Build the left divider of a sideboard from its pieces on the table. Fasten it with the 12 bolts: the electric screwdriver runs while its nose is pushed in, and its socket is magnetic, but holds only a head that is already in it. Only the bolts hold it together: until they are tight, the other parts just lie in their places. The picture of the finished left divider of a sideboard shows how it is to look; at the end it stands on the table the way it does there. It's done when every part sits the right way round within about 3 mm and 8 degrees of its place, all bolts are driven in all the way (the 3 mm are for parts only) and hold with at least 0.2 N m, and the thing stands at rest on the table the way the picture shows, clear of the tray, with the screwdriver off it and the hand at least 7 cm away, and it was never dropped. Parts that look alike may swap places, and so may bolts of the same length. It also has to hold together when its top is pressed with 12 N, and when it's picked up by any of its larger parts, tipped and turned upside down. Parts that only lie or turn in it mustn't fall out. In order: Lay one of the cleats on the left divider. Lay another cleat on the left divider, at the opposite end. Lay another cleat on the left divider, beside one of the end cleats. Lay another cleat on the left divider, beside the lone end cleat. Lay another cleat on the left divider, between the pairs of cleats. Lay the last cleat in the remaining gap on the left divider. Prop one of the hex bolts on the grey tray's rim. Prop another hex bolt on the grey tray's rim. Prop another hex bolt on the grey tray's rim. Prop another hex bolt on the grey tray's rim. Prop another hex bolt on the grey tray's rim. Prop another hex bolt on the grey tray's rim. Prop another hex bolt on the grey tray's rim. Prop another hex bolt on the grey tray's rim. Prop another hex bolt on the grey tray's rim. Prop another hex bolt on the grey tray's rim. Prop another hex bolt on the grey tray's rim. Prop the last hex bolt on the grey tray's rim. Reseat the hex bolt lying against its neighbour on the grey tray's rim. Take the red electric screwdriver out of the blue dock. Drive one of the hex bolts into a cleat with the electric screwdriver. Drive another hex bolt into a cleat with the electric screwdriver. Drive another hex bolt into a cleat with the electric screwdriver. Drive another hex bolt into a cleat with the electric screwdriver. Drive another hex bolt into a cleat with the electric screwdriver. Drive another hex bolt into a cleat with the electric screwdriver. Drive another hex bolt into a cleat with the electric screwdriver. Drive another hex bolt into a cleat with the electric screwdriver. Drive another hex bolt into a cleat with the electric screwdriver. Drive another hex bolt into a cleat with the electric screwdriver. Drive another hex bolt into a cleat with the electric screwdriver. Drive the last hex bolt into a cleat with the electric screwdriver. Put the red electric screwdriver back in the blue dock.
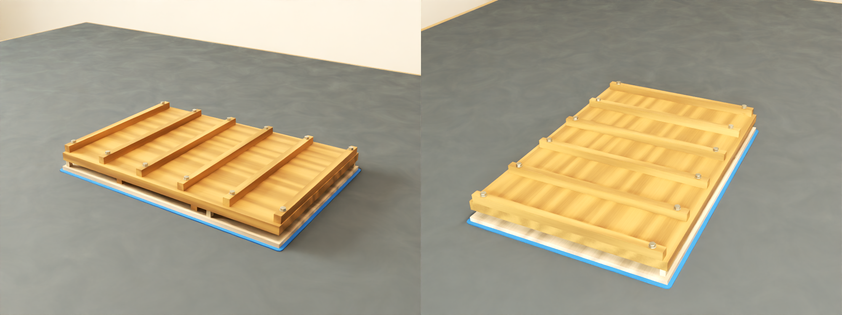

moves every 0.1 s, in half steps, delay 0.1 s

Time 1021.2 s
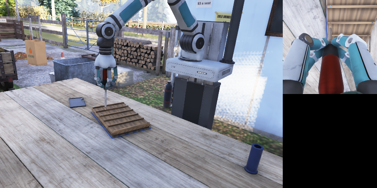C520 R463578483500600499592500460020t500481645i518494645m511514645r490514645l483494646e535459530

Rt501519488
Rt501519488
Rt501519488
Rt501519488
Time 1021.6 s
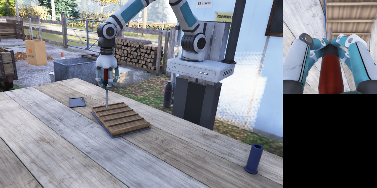C520 R464578482500600499592500460020t500481645i518494645m511514645r490514645l483494646e536459529

Rt501519488
Rt501519488
Rt501519488
Rt501519488
Rt501519488
Rt501519488
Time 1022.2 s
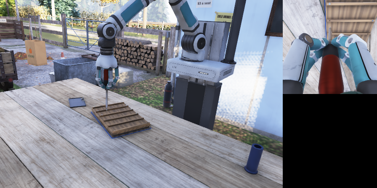C520 R464578482500600499592500460020t500481645i518494645m511514645r490514645l483494646e536459529

Rt501519488
R501500502t501519488
R499512498t501519488
R500522494500502500500t501519488
R499524492t501519488
R498518494t501519488
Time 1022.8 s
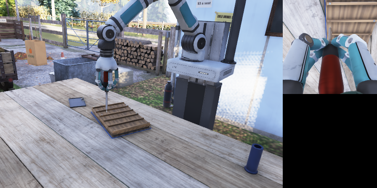C520 R464581481500600499592500460020t500481645i518494645m511514645r490514645l483494646e535460528

R499508498t501519488
Rt501519488
Rt501519488
Rt501519488
